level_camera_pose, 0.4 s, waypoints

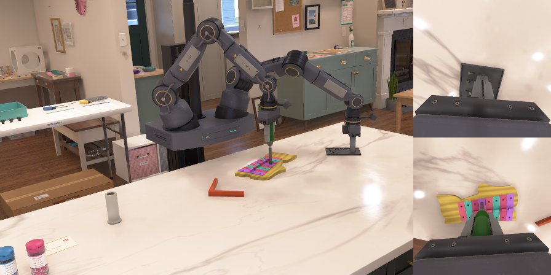R 225 537 1779, 0 100 0, -57 0 -82, 29. L 613 659 1918, 0 100 0, -13 0 -99, 3. Base. Camera 1434, -2 28 96, 100 7 0
R556634695500600500443500418029 L653665730500600500487500401003 B500500500

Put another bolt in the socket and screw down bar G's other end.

R556635695500600501442501418000 L653664730500600500487500401000
